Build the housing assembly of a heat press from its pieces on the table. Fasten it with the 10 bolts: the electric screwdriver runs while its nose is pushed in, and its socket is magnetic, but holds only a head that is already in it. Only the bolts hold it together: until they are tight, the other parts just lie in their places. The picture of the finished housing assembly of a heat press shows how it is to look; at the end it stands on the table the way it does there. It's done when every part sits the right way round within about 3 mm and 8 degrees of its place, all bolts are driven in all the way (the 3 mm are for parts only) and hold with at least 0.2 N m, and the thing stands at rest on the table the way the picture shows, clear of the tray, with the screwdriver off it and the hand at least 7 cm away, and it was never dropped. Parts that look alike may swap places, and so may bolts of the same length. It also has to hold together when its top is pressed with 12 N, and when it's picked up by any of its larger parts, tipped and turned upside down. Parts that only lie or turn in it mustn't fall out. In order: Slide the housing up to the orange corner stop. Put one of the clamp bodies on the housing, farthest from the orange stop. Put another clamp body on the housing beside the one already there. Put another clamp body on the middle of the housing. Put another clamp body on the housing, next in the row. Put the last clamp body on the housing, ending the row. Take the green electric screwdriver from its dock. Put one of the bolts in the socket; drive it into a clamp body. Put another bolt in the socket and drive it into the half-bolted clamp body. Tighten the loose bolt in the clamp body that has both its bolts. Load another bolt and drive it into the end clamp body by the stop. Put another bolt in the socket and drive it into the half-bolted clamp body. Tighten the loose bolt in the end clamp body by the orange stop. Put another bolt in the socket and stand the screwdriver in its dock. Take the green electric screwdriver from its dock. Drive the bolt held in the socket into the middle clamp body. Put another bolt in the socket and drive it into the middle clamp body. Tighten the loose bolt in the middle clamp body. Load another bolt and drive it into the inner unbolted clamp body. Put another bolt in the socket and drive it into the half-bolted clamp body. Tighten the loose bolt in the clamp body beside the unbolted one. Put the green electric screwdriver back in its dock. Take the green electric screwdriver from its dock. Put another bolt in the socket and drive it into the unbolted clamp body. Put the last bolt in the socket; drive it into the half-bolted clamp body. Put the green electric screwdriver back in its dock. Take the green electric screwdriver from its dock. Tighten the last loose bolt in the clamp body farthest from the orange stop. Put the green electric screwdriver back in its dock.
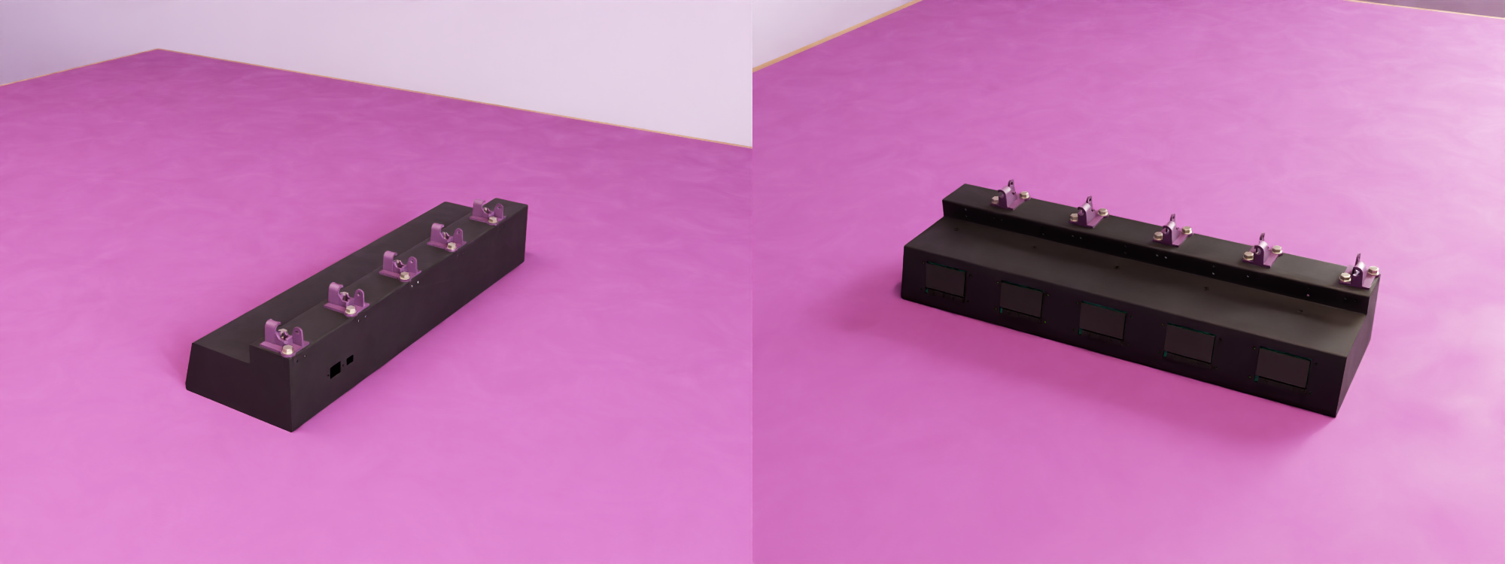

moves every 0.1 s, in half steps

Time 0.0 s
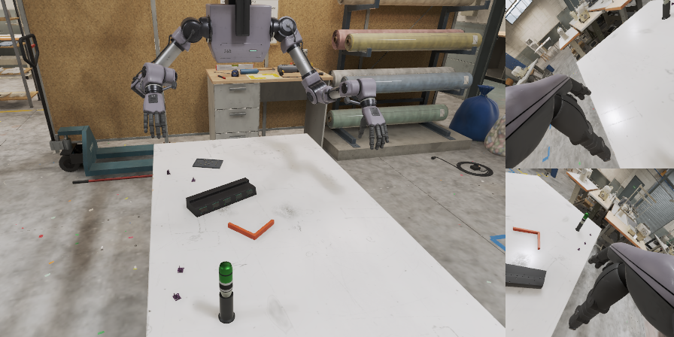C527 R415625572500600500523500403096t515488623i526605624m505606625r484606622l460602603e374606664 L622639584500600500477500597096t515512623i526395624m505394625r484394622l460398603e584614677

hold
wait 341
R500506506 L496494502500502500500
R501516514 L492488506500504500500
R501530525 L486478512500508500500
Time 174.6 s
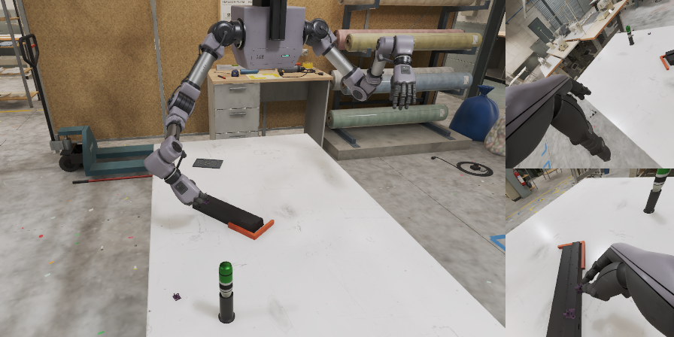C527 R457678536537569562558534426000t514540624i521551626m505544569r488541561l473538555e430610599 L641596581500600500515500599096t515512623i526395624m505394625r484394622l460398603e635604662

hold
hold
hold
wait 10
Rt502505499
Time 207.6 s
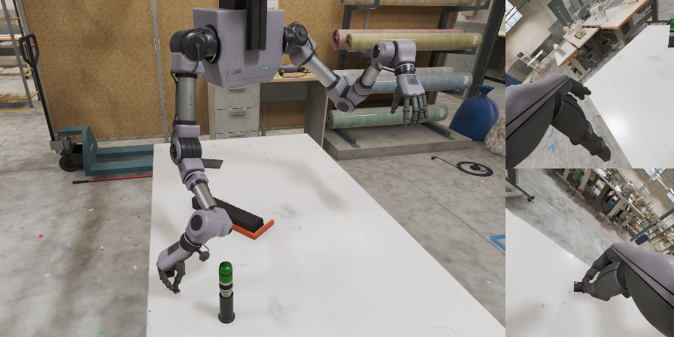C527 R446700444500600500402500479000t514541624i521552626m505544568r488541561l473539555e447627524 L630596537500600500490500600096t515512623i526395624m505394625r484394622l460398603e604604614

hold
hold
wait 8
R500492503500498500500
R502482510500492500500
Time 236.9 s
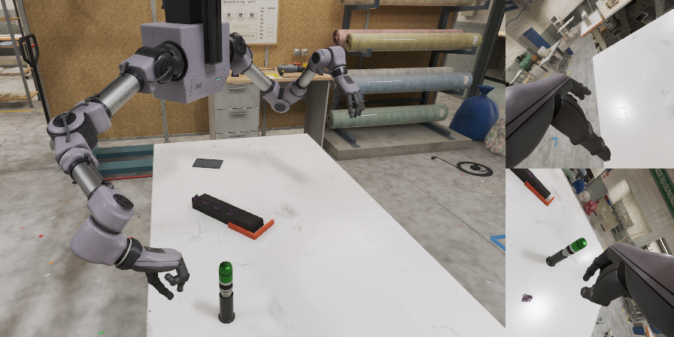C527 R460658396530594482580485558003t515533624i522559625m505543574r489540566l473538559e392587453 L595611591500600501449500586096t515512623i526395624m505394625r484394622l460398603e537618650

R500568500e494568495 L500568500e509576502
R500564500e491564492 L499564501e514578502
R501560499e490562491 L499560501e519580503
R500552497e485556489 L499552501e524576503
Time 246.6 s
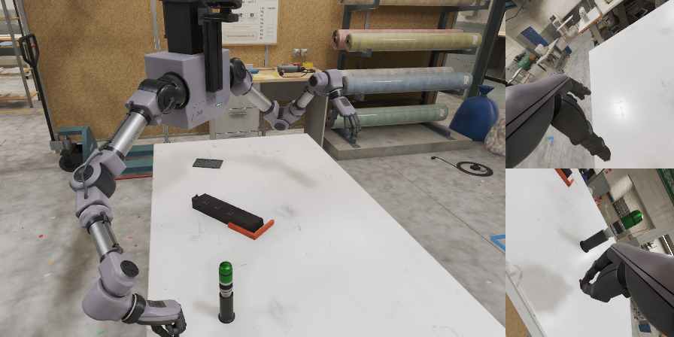C527 R456700399529594482581486557000t515540624i521551625m505543569r488541561l473539555e396622458 L594632592500600500449500586096t515512623i526395624m505394625r484394622l460398603e538639650

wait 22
R500498500 L500498500
R500490500 L500490500e500490500
R500476500e501476501 L500476500e499476499
R500462500e501462501 L501462499e499460499
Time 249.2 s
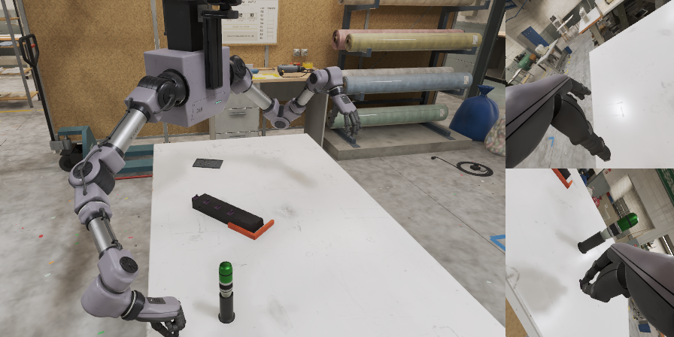C527 R456696399529594482581486557000t515540624i521551625m505543569r488541561l473539555e396619457 L594628592500600500449500586096t515512623i526395624m505394625r484394622l460398603e538637650

R500450500e501450501 L501450499e499450499
R500442500e501442501 L500442500e500440500
R500440500e504438501 L500440500e497436500
R500436500e506434503 L500436500e494432500
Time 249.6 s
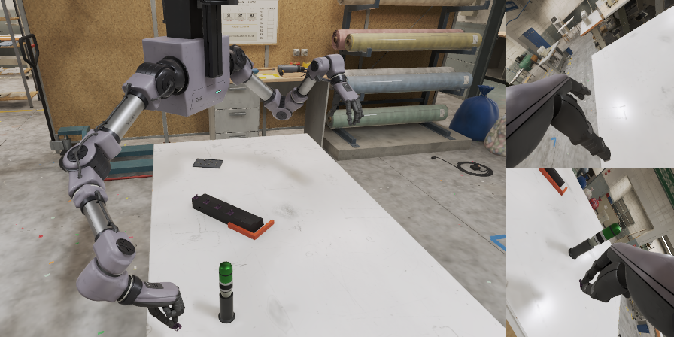C527 R456683399529594482581486557000t515540624i521551625m505543569r488541561l473539555e394607457 L595615592500600500449500586096t515512623i526395624m505394625r484394622l460398603e539626650

R500442500e510440504 L500444500e490434499
R499450501e513446506 L500452500e487438499
R499464501e515458508 L500464500e484448499
R500480503e516474506 L501480499e484466499
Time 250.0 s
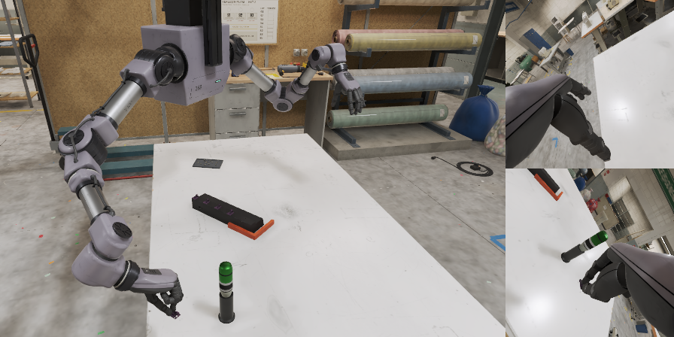C527 R456674399529594482581486557000t515540624i521551625m505543569r488541561l473539555e394597457 L595606592500600500449500586096t515512623i526395624m505394625r484394622l460398603e540615650

R501494501
hold
hold
hold
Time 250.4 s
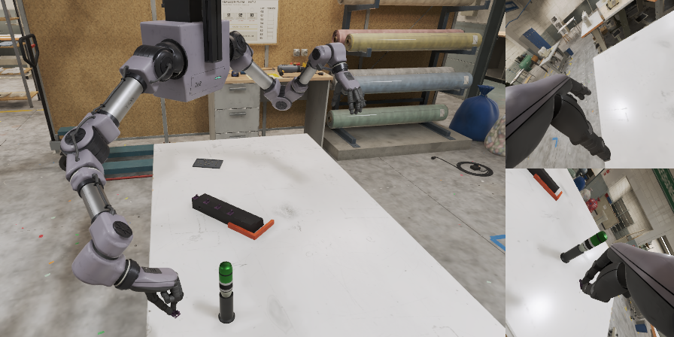C527 R456673399529594482581486557000t515540624i521551625m505543569r488541561l473539555e395596457 L595606591500600500449500586096t515512623i526395624m505394625r484394622l460398603e538614650

hold
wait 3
R500494500
R500482500
R499462501
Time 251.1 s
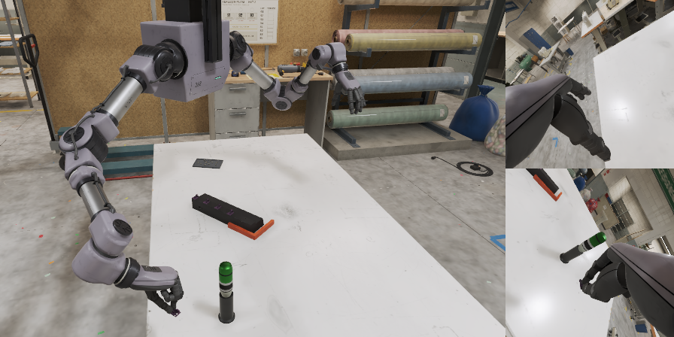C527 R456672399529594482581486557000t515540624i521551625m505543569r488541561l473539555e394594457 L595606592500600500449500586096t515512623i526395624m505394625r484394622l460398603e539613650

R499442507503498500500
R503436521503492500500
R512442540506484500500
R520456561510476498500
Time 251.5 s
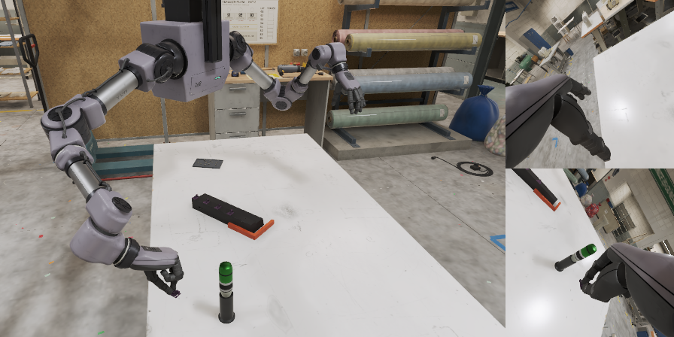C527 R457659404530594486578485561000t515540624i521551625m505543569r488541561l473539555e388580454 L595606591500600500449500586096t515512623i526395624m505394625r484394622l460398603e539613650

R524468575511470497500
R523480585511466497500
R521488587511466497500
R519494590511464497500
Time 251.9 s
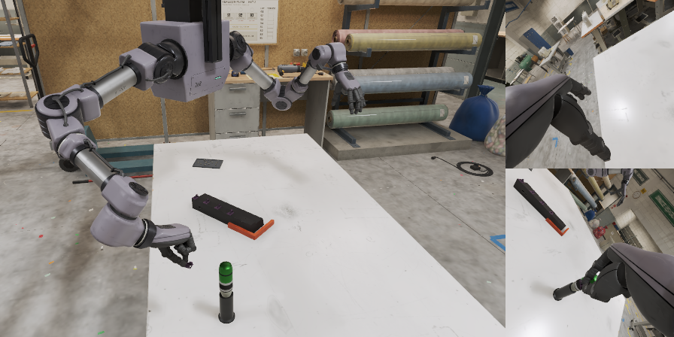C527 R462655422533594500561478576000t515540624i521551625m505543569r488541561l473539555e387573452 L595606591500600500449500586096t515512623i526395624m505394625r484394622l460398603e539614650

R516498587508464497500
R513500587508464497500
R513500587508464497500
R513500587506464497500
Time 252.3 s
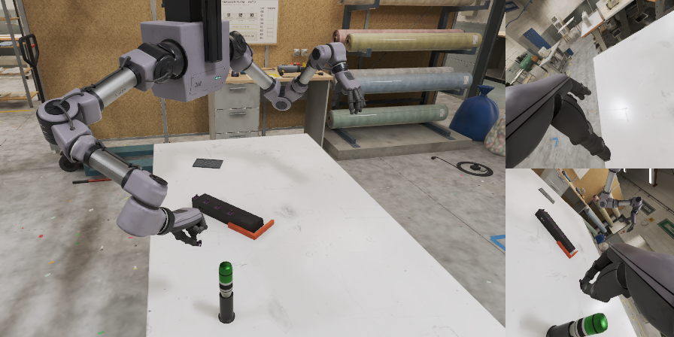C527 R465654442533593515538472588000t515540624i521551625m505543569r488541561l473539555e386578454 L595606591500600500449500586096t515512623i526395624m505394625r484394622l460398603e539614650

R513502587504464496500
R512502589504464496500
R512498589504466496500
R510494590503466494500
